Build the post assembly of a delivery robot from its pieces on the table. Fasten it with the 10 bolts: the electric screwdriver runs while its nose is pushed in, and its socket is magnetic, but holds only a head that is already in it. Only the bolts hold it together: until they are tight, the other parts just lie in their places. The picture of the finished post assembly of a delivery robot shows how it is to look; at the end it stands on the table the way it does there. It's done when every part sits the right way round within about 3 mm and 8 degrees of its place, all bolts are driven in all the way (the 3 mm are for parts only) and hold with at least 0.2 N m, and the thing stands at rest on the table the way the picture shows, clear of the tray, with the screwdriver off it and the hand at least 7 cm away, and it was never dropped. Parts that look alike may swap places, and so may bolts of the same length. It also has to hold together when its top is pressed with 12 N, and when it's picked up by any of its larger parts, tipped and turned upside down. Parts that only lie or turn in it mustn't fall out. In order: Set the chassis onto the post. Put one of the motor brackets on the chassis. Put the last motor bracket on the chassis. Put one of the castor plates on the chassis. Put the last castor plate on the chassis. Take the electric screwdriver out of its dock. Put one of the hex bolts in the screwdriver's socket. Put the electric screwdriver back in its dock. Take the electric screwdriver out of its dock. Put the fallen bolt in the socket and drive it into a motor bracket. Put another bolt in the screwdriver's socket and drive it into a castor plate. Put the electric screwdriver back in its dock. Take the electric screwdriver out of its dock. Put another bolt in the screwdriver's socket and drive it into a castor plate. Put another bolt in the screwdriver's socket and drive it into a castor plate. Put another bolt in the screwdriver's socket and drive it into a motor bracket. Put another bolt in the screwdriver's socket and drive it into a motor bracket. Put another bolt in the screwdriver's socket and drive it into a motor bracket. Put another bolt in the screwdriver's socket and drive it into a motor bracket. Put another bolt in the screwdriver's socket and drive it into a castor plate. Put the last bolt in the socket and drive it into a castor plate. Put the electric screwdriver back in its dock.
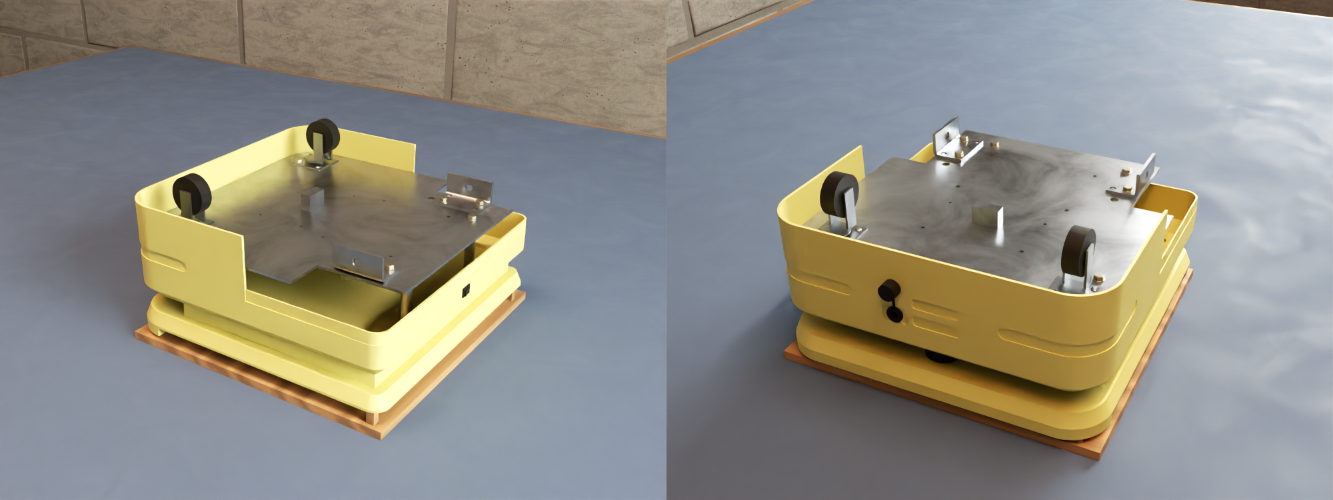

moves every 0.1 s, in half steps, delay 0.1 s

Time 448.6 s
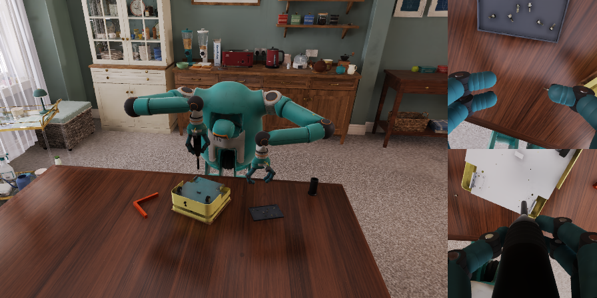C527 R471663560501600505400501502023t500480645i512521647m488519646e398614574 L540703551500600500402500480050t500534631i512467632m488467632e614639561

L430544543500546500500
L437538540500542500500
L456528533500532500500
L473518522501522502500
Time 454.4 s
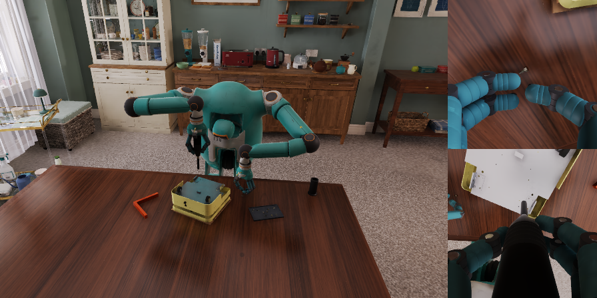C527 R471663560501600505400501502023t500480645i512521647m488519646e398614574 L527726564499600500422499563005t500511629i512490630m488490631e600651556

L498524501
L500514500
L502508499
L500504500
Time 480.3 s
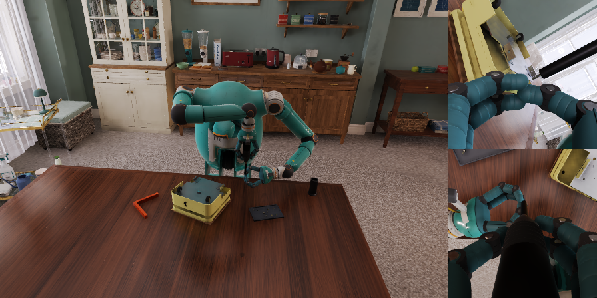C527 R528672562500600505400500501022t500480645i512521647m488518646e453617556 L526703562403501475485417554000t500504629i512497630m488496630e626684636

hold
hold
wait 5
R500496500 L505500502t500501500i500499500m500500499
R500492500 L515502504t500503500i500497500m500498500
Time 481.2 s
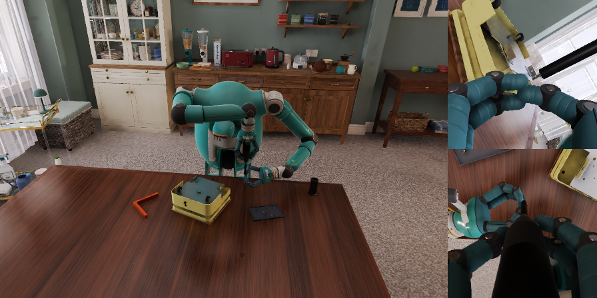C527 R528672562500600505400500501022t500480645i512521647m488518646e453617556 L527703562403501475485417554000t500504629i512497630m488496630e626684636

R500480500 L524504508504504498500t500506500i500494500m500495500
R500464500i500473488 L530506516513510498500t500507501i500493501m500494501
R494448501 L512508521523518498500
R479438503 L471510518536528496500m500497500
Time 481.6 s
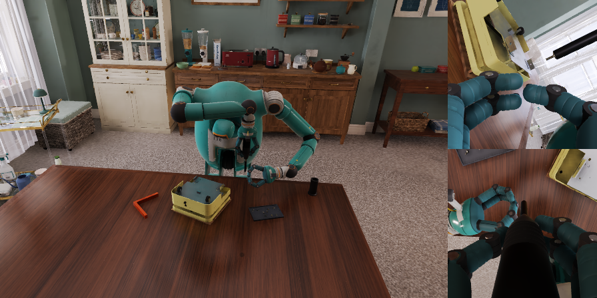C527 R528666562501600505400500501022t500480645i512521647m488518646e453614556 L532704565402504480487414549002t500510629i512491630m488491631e629681636

R456450506 L445512516544534490500i500499500
R428482508 L443514516548536483500
R410508511 L451518517549532476500
R403516512 L459522516546528466500
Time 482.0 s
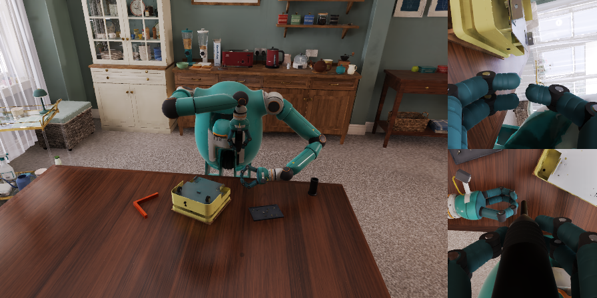C527 R516659564501600505400501501022t500480645i512521647m488518646e444610557 L521707570401514508488403521005t500512630i512490631m488490630e631677617

R403516512 L468524511543522461500
R405518511 L478524506539516457500
R407520510 L489522501537512453500
R406518508 L500520496533506448500e477440407
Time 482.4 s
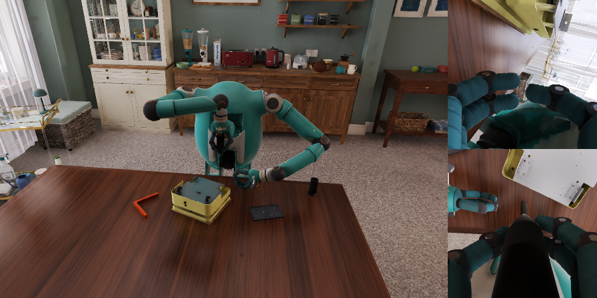C527 R495663566501600505400501501022t500480645i512521647m488518646e423613560 L515713572412536530460408494005t500512630i512490631m488489630e628669593

R409520509 L509516487528500444500
R424526513 L518506478524494444500
R444534514 L524500471518488442500
R473538509 L529496464514482442500
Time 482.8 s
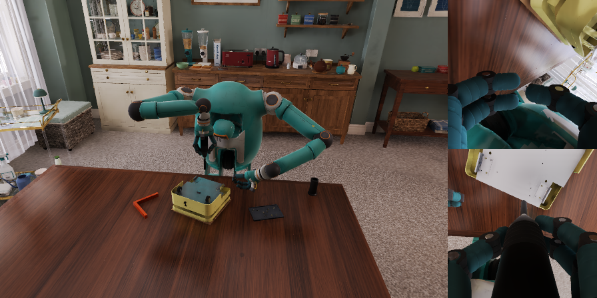C527 R477669568501600505400501501022t500480645i512521647m488518646e403617570 L518717569432562539428435476005t500512630i512490631m488489630e623656575

R493536504 L534496457510476444500
R500526500 L538498450504472445500
R502514499 L542502444499468447500
L544508441496464451500
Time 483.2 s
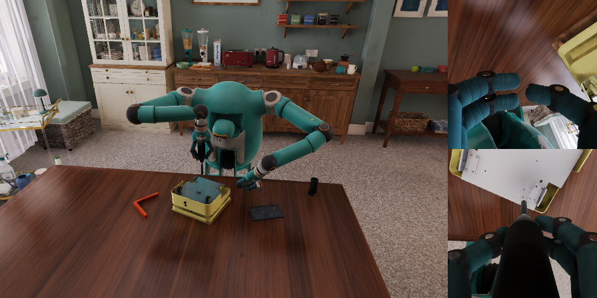C527 R475676569500600505400500501022t500480645i512521647m488518646e400622572 L526717559456584532414471458005t500512630i512490631m488489630e618642565

L549512436492462453500
L553510430487460455500
L552508424482458458500
L548506425480458463500
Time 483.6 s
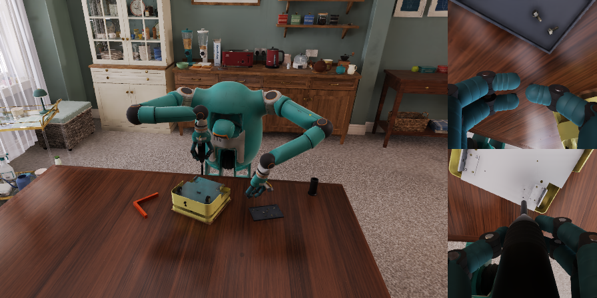C527 R475677569500600505400500501022t500480645i512521647m488518646e400623572 L538719543481597516425496434005t500512630i512490631m488489630e614634560

L542504435481462469500
L530502452485472478500
L517502472491484486500
L507502488
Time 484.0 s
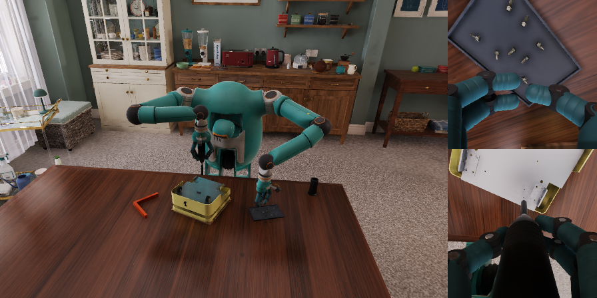C527 R475677569500600505400500501022t500480645i512521647m488518646e400623572 L547720530498600501443500418005t500512630i512490631m488489630e610632557

hold
hold
hold
hold
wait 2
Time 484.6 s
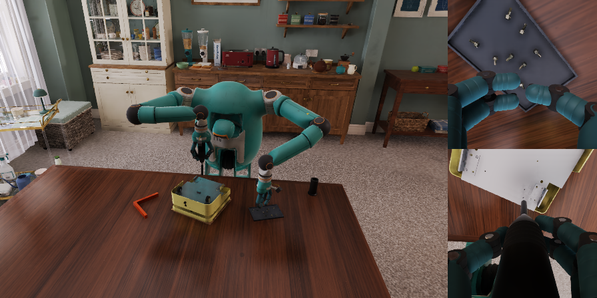C527 R475677569500600505400500501022t500480645i512521647m488518646e400623572 L547720529500600500444500417005t500512630i512490631m488489630e610632557

hold
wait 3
R500500500
R500502500
R500508500
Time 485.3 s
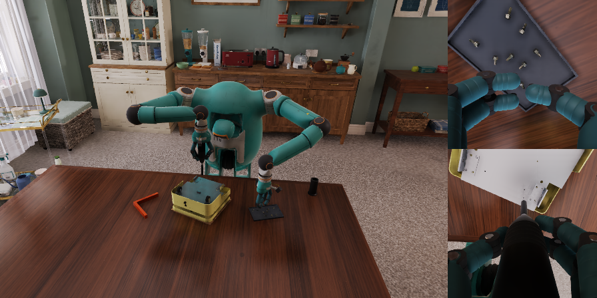C527 R475677569500600505400500501022t500480645i512521647m488518646e400623572 L547720529500600500444500417005t500512630i512490631m488489630e610632557

R500514500
R500518500
R500514500
R502510499
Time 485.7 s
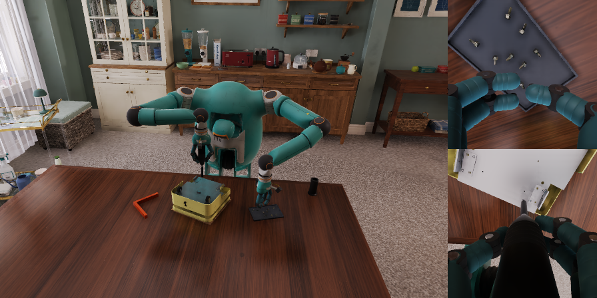C527 R475681569500600505400500501022t500480645i512521647m488518646e400625572 L547720529500600500444500417005t500512630i512490631m488489630e610632557

R502506499e500498500
hold
R500498500
hold
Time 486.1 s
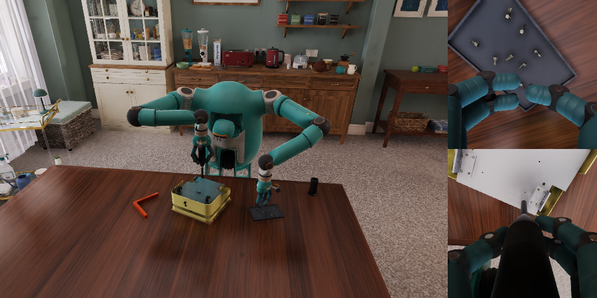C527 R475682569500600505400500501022t500480645i512521647m488518646e400625572 L547720529500600500444500417005t500512630i512490631m488489630e610632557

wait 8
R500500500
R500504500
R500506500
hold
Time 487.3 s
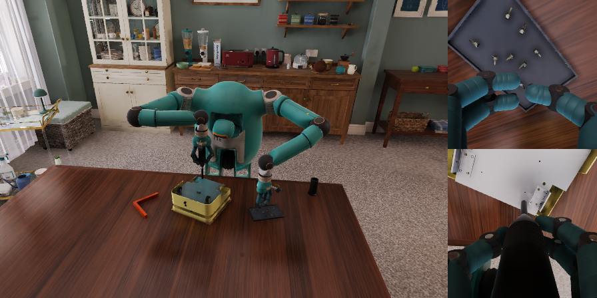C527 R475683569500600505400500501022t500480645i512521647m488518646e400626572 L547720529500600500444500417005t500512630i512490631m488489630e610632557

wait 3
R500500500
R500504500m500477489
R500508500
R500508500
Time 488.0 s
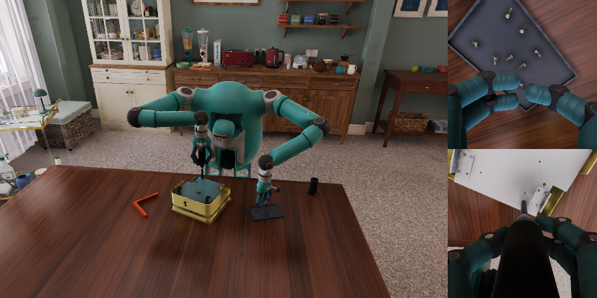C527 R475684569500600505400500501022t500480645i512521647m488518646e400626572 L547720529500600500444500417005t500512630i512490631m488489630e610632557

R500510500
hold
hold
hold
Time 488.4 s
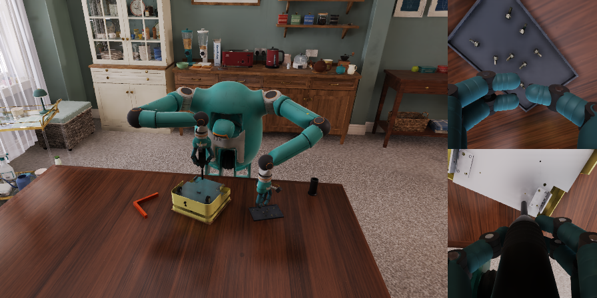C527 R475684569500600505400500501022t500480645i512521647m488518646e400627572 L547720530500600500444500417005t500512630i512490631m488489630e610632557

R501506502
hold
R498508501
hold
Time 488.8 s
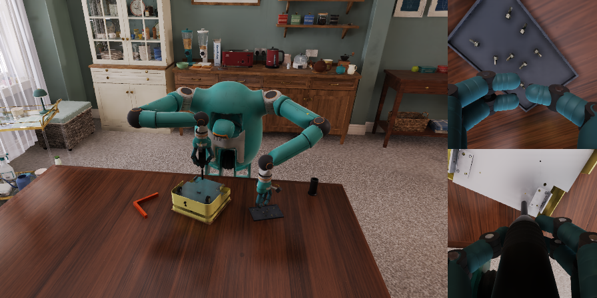C527 R475685569500600505400500501022t500480645i512521647m488518646e400627572 L547721530500600501444500417005t500512630i512490631m488489630e610632557

hold
hold
hold
hold
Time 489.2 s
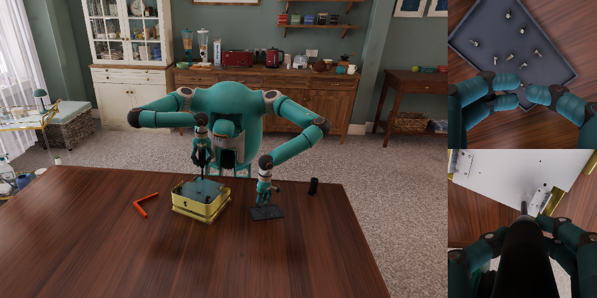C527 R475685569500600505400500501022t500480645i512521647m488518646e400627572 L547720530500600501444500417005t500512630i512490631m488489630e610632557

R499508503
hold
hold
hold
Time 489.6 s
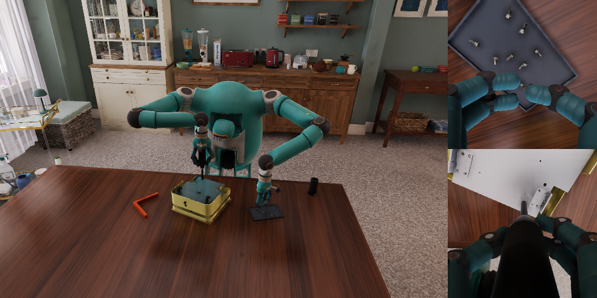C527 R475685569500600505400500501022t500480645i512521647m488518646e400627572 L547720529500600500444500417005t500512630i512490631m488489630e610632557

hold
R500508500
hold
hold
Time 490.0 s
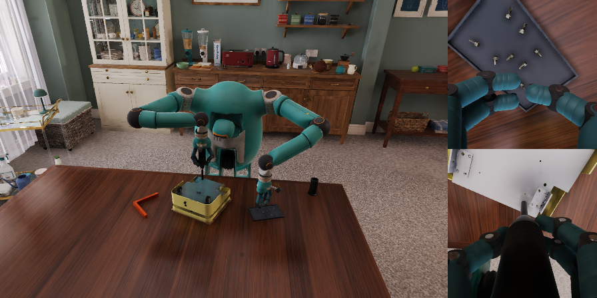C527 R475685569500600505400500501022t500480645i512521647m488518646e400627572 L547720530500600500444500417005t500512630i512490631m488489630e610632557

R498508501
hold
hold
Rm500477490
